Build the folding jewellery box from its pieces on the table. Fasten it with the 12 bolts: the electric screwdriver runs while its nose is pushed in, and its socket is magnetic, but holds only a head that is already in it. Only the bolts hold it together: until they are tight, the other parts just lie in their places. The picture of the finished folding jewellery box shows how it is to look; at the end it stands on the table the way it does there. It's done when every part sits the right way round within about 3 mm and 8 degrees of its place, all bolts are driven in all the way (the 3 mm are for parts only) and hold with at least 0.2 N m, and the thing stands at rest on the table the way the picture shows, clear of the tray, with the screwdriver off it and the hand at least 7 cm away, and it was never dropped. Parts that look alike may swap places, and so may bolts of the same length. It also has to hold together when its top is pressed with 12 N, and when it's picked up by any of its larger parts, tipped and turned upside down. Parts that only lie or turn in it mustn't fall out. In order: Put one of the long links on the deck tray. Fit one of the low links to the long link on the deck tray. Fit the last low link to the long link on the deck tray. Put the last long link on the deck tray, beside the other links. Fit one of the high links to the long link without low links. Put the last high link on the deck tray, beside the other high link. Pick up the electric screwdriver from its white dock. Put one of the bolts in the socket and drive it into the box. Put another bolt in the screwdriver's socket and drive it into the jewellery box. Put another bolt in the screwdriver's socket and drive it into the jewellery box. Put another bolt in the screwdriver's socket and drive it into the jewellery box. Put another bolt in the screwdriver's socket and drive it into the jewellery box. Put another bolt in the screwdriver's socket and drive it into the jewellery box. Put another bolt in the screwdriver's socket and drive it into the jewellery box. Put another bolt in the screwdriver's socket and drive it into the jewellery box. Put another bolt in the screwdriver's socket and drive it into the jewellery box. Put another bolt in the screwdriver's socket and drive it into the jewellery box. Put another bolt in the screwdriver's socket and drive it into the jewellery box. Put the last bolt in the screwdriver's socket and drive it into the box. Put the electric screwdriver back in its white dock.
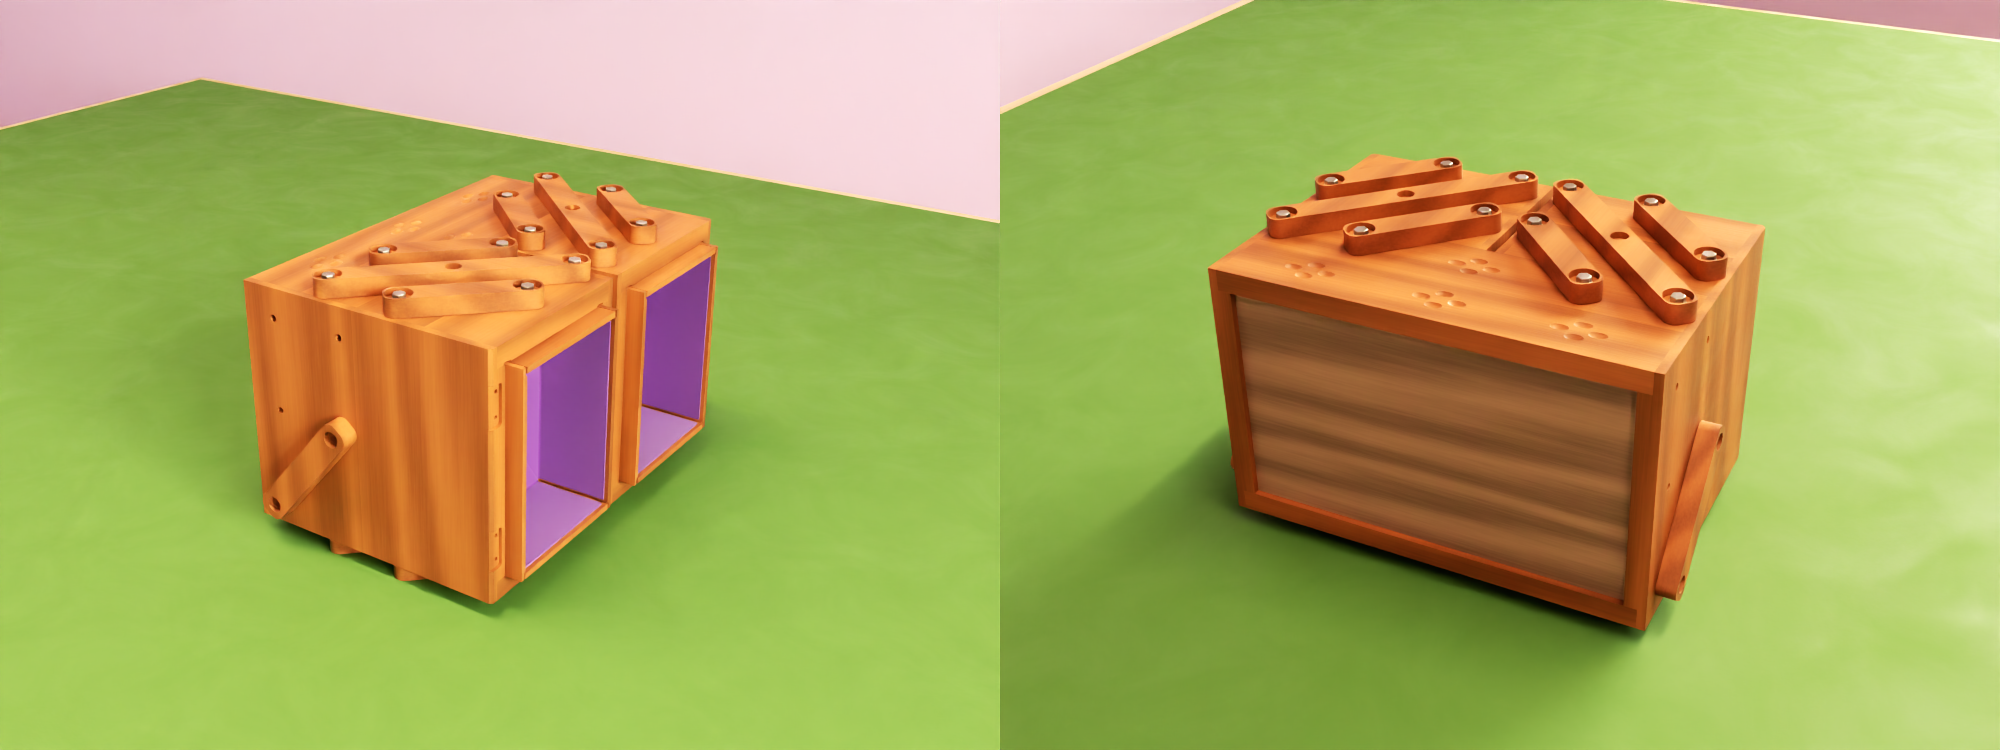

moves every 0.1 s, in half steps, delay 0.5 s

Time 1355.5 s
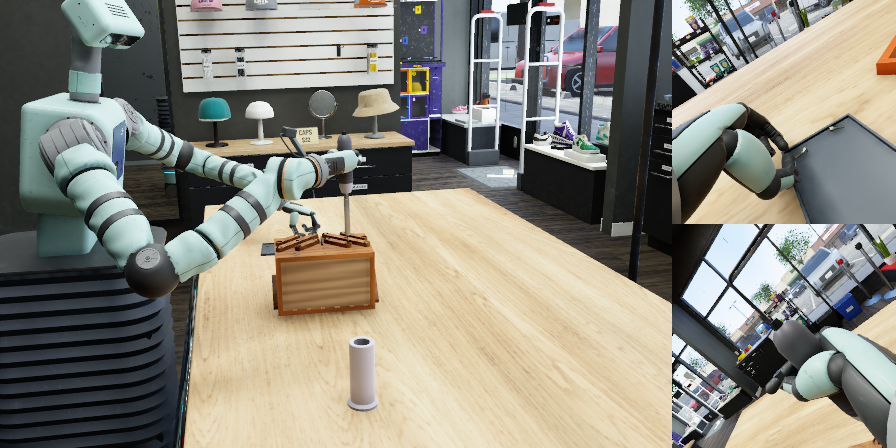C516 R504555585512495599599502488000t511547597i518525596m505535564e420590508 L478632686514593467401513493000t514470591i515451592m505464562e383578732

R498502500
R498500500
hold
hold
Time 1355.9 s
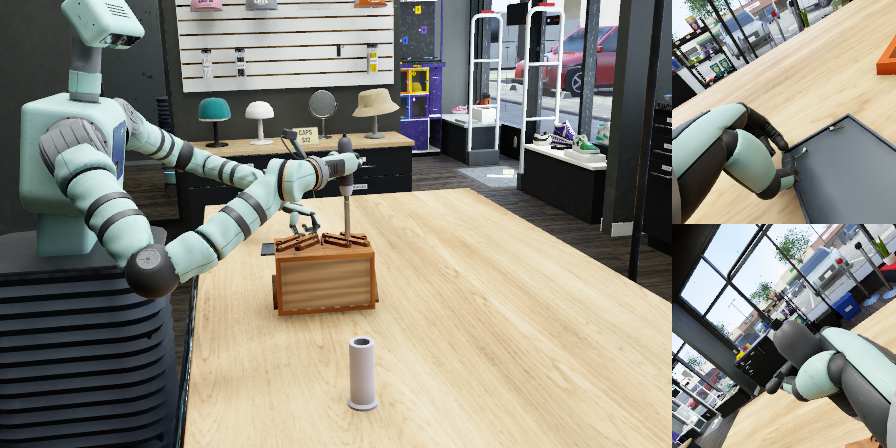C516 R504556586512496599599502488000t511547597i518525596m505535564e420590508 L478632686514593467401513493000t514470591i515451592m505464562e383578732

hold
hold
hold
hold
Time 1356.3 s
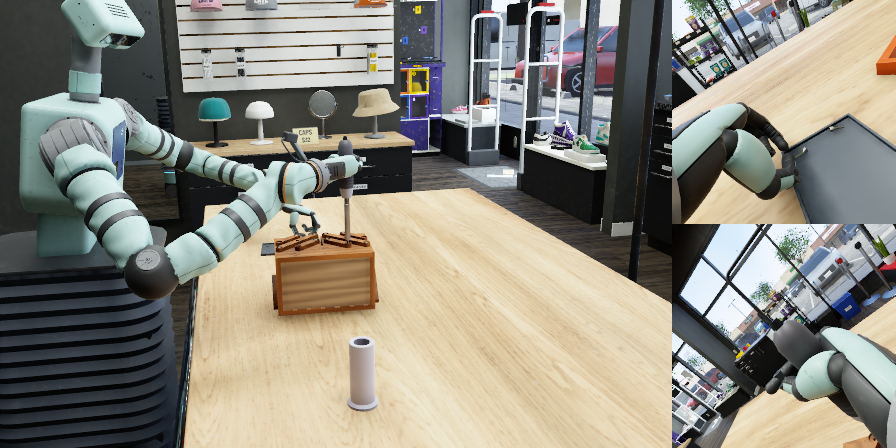C516 R505557586512496599599502488000t511547597i518525596m505535564e420590508 L478632686514593467401513493000t514470591i515451592m505464562e383578732

hold
hold
hold
hold
hold
Rt507511494
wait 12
Rt507510495
hold
hold
hold
hold
hold
hold
hold
hold
hold
hold
hold
R496498501
R496500501
R498502500
R498504498
R496504499
R496504501
R498506500
Rt507511494
hold
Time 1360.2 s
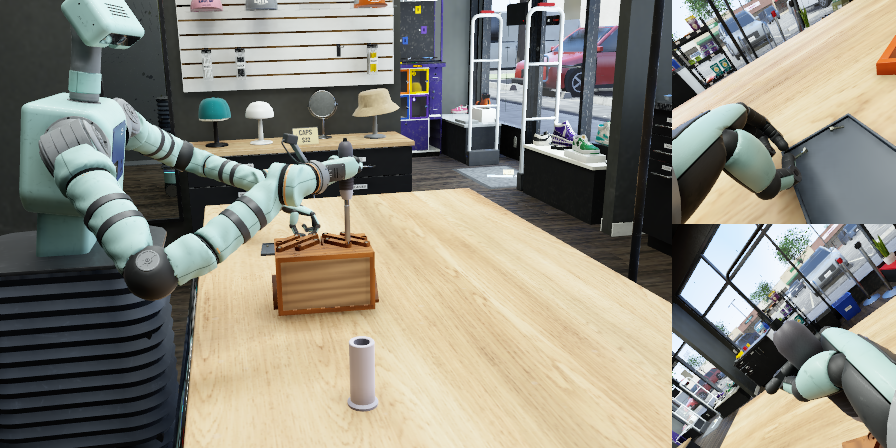C516 R505559586512496599599502488000t511547597i518525596m505535564e419591508 L478632686514593467401513493000t514470591i515451592m505464562e383578732

R500504498
hold
hold
hold
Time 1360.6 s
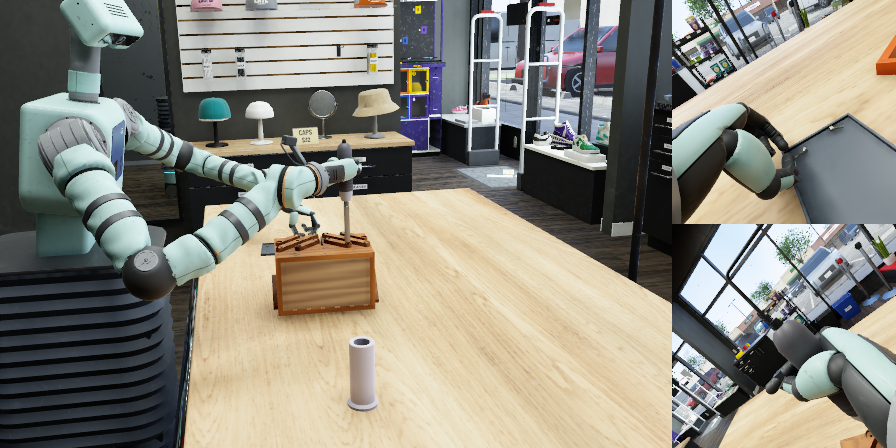C516 R504559586512496599599502488000t511547597i518525596m505535564e419591508 L478632687514593467401513493000t514470591i515451592m505464562e383578732

R498504500
hold
hold
hold
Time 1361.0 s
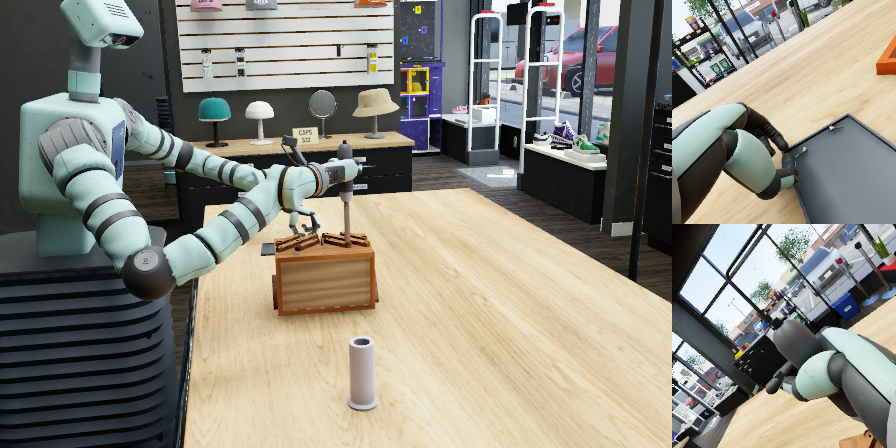C516 R504560586512497599599502488000t511547597i518525596m505535564e419591508 L478632687514593467401513493000t514470591i515451592m505464562e383578732

R500504498
hold
hold
hold
